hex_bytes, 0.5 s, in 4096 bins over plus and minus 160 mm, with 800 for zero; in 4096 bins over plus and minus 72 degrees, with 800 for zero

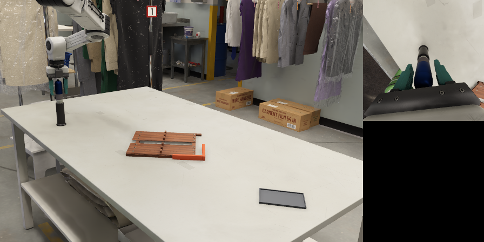R -579 477 1827, 0 100 0, 89 0 46, 54. Base. Camera 644, 1 32 95, 100 -3 0

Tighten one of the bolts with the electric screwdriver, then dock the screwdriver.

8048026108008008006D7800800800
